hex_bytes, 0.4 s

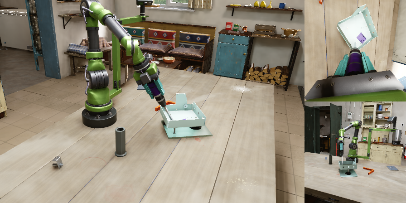R 35 391 957, 48 87 7, 87 -47 -17, 37. Camera 1361, 2 41 91, 100 -4 0

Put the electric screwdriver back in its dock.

81886178F8457D77EFFD6
